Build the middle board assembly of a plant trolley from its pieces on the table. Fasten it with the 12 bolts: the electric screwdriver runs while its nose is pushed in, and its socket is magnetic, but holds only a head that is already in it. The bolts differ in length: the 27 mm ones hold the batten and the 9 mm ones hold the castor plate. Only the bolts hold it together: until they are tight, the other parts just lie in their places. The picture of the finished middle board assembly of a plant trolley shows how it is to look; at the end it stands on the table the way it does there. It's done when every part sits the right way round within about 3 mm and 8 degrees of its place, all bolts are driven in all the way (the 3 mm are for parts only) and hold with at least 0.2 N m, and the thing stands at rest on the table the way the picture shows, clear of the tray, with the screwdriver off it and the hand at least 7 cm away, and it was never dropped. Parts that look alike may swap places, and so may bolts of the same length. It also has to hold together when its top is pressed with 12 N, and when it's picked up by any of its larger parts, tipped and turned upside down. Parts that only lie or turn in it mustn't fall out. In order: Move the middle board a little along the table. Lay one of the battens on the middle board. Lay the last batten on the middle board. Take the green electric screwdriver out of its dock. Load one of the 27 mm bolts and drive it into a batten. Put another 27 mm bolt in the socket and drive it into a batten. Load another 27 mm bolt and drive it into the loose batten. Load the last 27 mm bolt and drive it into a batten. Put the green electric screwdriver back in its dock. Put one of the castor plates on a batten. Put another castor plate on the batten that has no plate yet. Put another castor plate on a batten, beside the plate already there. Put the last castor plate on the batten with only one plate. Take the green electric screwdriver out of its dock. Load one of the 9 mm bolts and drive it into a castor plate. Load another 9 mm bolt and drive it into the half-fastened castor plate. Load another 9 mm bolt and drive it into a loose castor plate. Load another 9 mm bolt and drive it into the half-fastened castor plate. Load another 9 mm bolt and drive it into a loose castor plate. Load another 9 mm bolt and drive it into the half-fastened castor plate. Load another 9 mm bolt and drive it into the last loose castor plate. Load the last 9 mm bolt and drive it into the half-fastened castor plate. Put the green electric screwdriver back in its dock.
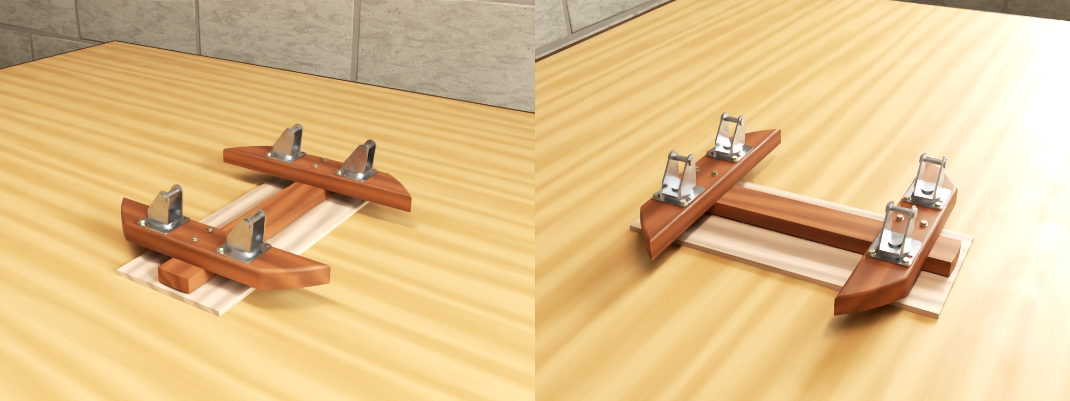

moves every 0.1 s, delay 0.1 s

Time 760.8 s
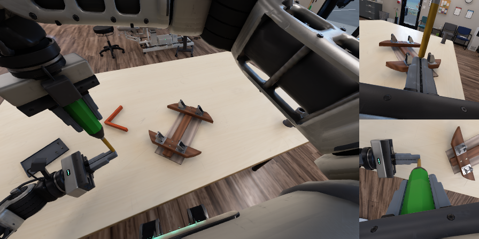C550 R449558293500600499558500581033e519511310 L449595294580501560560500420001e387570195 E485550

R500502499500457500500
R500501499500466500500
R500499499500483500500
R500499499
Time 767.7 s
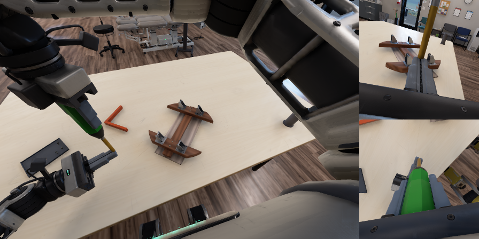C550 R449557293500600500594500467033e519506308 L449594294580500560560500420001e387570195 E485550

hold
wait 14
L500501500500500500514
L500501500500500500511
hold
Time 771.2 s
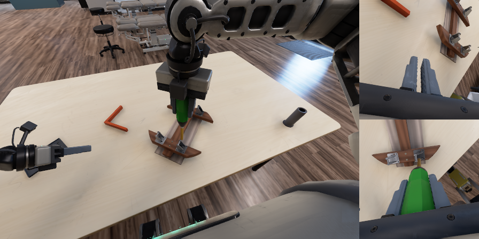C550 R505570311500600500594500467033e578515315 L416606303559566546580444478008e373546211 E485550

R505521501 L463510506475481507500
R502520500 L463509505476480508500
R500515500 L462509505478479508500
R500510499 L462509504480479509500
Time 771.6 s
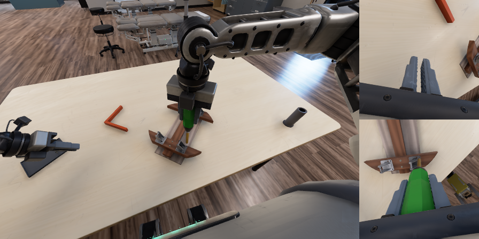C550 R507579312500600500594500467033e579520315 L400610306540586532585452521008e373548219 E485550

R500505500 L461509503481478510500
R500502500 L460508503482477512500
L461508503483477512500
L463509502485478512500
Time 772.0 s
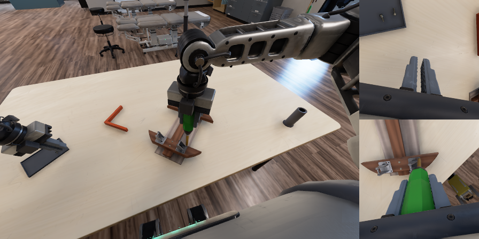C550 R507581312500600500594500467033e579521315 L383614307518597516577476559008e375550229 E485550

L468512501488481511500
L476515501491486509500
L485518501494491506500
L493520500
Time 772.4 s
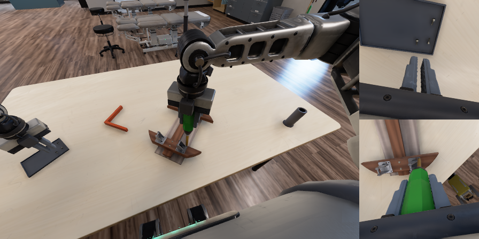C550 R507581312500600500594500467033e579521315 L370620308502600501561498579008e378553237 E485550

L497518500499499501500
L499512500
L500506500
L500503500
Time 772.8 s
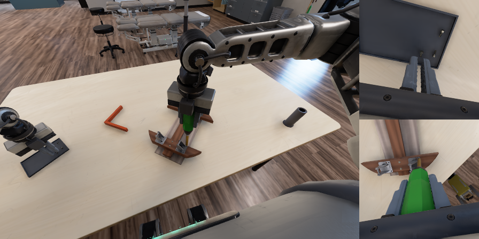C550 R507581312500600500594500467033e579521315 L369626308500600499559500580008e379555238 E485550

hold
hold
hold
hold
hold
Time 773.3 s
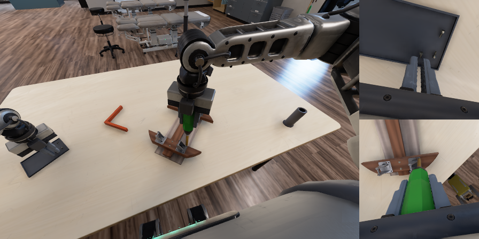C550 R507581312500600500594500467033e579521315 L369627308500600500560500580008e379555238 E485550

hold
hold
hold
hold
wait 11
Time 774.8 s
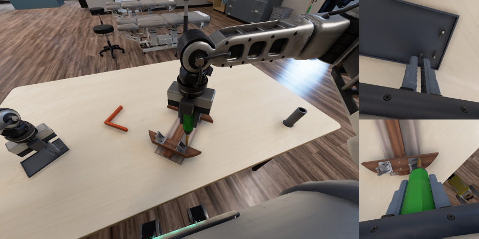C550 R507581312500600500594500467033e579521315 L369626308500600500560500580008e379555238 E485550

hold
hold
hold
hold
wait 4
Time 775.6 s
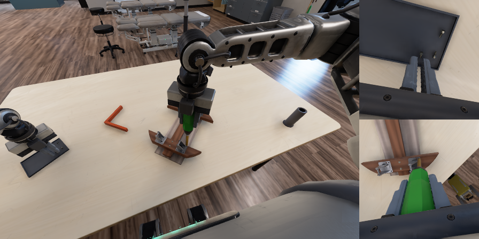C550 R507581312500600500594500467033e579521315 L369626308500600500560500580008e379555238 E485550

hold
hold
hold
hold
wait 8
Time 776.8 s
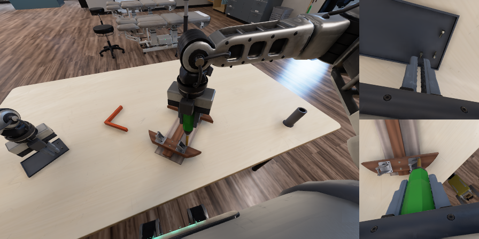C550 R507581312500600500594500467033e579521315 L369626308500600500560500580008e379555238 E485550

hold
hold
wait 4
L500501500
R499500500 L500503500
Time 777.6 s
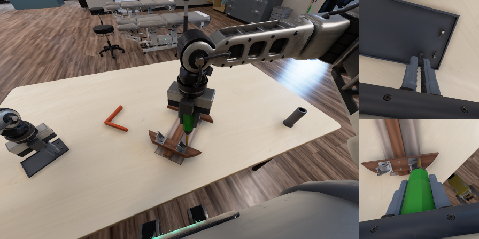C550 R507581312500600500594500467033e579521315 L369626308500600500560500580008e379555238 E485550

R499501500 L501505500
R500502500 L501506500
L500506500
R500501499 L500505500500500500503
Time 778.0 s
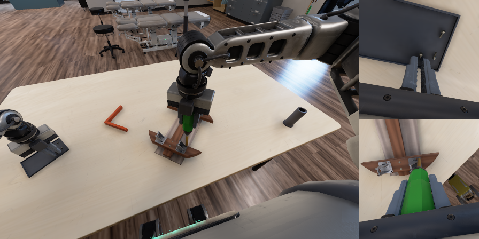C550 R507582312500600500594500467033e579521316 L369628308500600500560500580008e379556239 E485550

R500501499 L500504500500500500503
R500500500 L500503500500500500496
R500499501
hold
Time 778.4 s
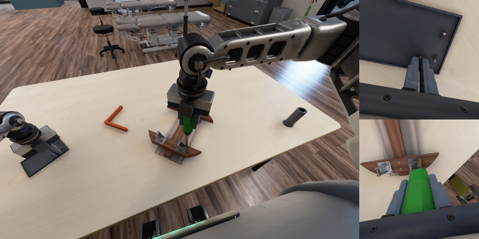C550 R507583312500600500594500467033e578521316 L369630308500600500560500580005e380556239 E485550

R499499499
R499499498
R501499499 L499501501
L498501501
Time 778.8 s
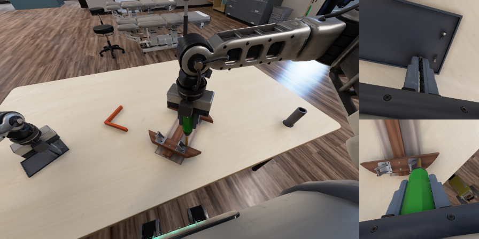C550 R507583311500600500594500467033e578521316 L369630308500600500560500580005e380556239 E485550

R501500501 L497501502
R499500501 L497501502501499500495
R499502501 L498502501
R499502500
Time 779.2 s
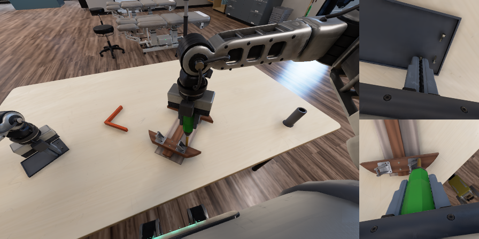C550 R507583312500600500594500467033e579522316 L368630309500600500559500580002e380556240 E485550

hold
hold
R500499500
hold
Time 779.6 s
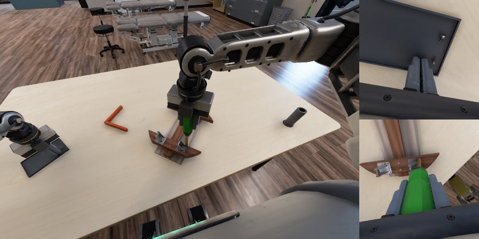C550 R507584312500600500594500467033e578522316 L368630309500600501559499581002e380556240 E485550

hold
hold
hold
hold
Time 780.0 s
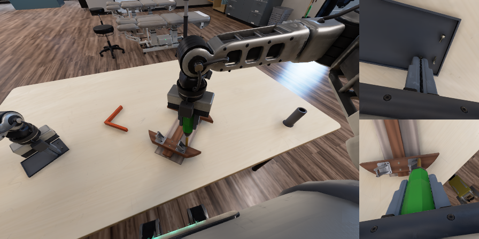C550 R507584312500600500594500467033e578522316 L368630309500600501559499581002e380556240 E485550

hold
hold
hold
hold
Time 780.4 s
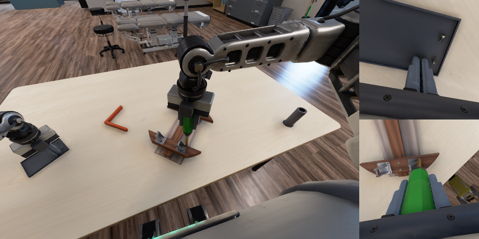C550 R507584312500600500594500467033e578522316 L368630309500600501559499581002e380556240 E485550

hold
hold
hold
hold
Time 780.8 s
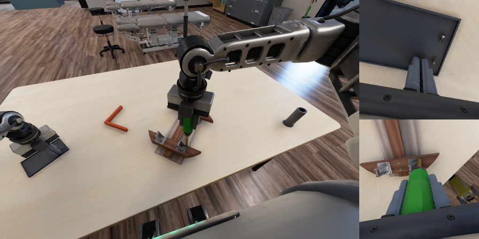C550 R507584312500600500594500467033e578522316 L368630309500600501559499581002e380556240 E485550

hold
hold
hold
hold
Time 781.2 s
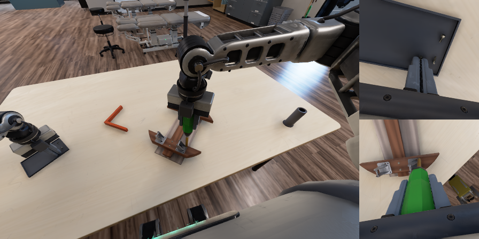C550 R507584312500600500594500467033e578522316 L368630309500600501559499581002e380556240 E485550

hold
hold
hold
hold
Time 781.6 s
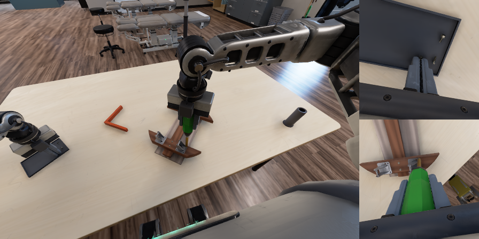C550 R507584312500600500594500467033e578522316 L368630309500600501559499581002e380556240 E485550

hold
hold
hold
hold
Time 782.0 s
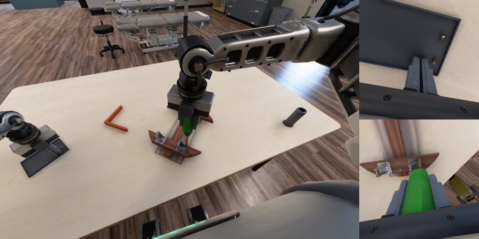C550 R507584312500600500594500467033e578522316 L368630309500600501559499581002e380556240 E485550

hold
hold
hold
hold
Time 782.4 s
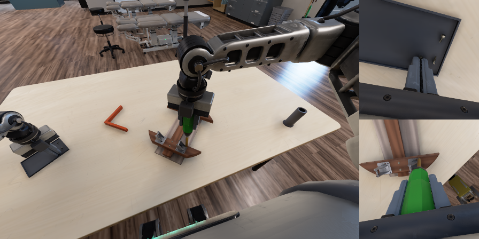C550 R507584312500600500594500467033e578522316 L368630309500600501559499581002e380556240 E485550

hold
hold
hold
hold
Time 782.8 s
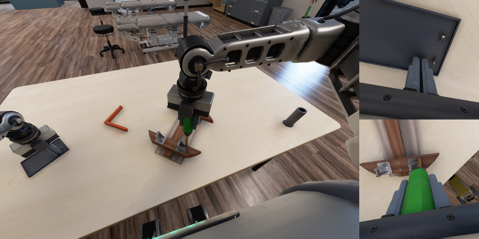C550 R507584312500600500594500467033e578522316 L368630309500600501559499581002e380556240 E485550

hold
hold
hold
hold
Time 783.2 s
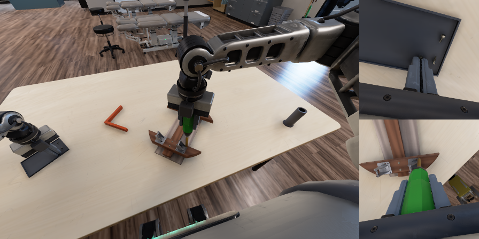C550 R507584312500600500594500467033e578522316 L368630309500600501559499581002e380556240 E485550

hold
hold
hold
R499500500 L499500500
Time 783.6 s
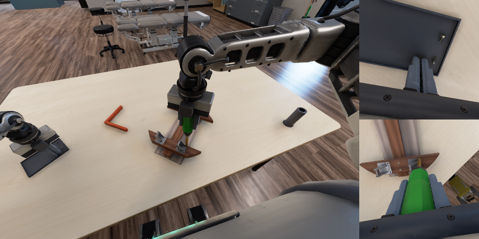C550 R507584312500600500594500467033e578522316 L368630309500600501559499581002e380556240 E485550

R499503500 L499496500
R500505500e499499500 L500488500
R500507500 L501479500
R500507500 L504474500501502499500
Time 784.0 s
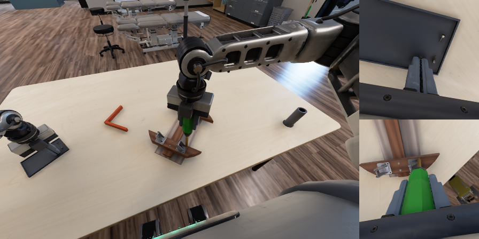C550 R507584312500600500594500467033e578522316 L368628309500600501559500581002e379556239 E485550

L509472501502505497500
L517476501505509495500
L527481501509514492500
L536486500512519489500
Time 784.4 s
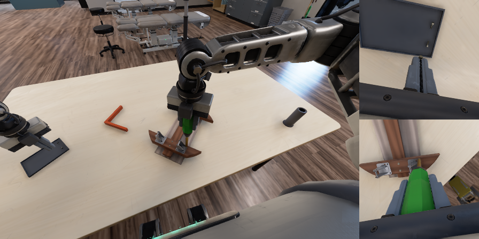C550 R507585312500600500594500467033e578522316 L372616309504600505565494576002e377551236 E485550

L543491500514522487500
L546493500516523487500
L546493500518523488500
R500505499 L545492499520523489500
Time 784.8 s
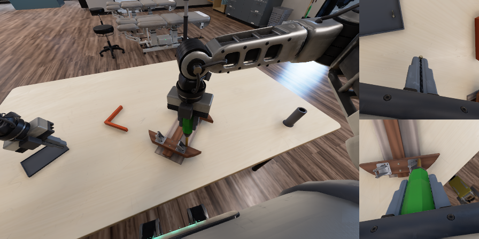C550 R507585312500600500594500467033e578522316 L390612309524595520581468549002e375550226 E485550

L544492499522522490500
L543492497523521491500
L542491496524520492500
L540490496525518493500
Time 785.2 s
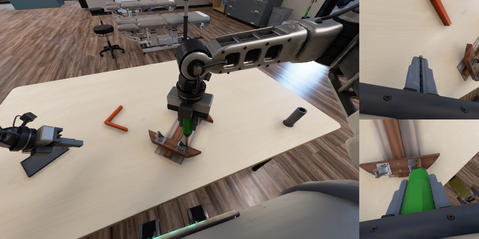C550 R507585312500600500594500467033e578522316 L411608308549578538584446501002e374549216 E485550

L538490495526517494500
R500505500 L536490493528516495500
L534490492529514495500
L533490491529513496500
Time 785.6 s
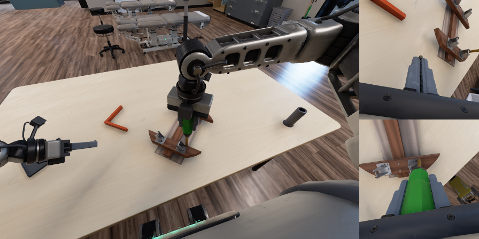C550 R507585312500600500594500467033e578522316 L428603305566555551575448460002e375551210 E485550

L532490489530511497500
R500505499 L529489487531510497500e512523481
L526490486531508498500
L524490486530506498500
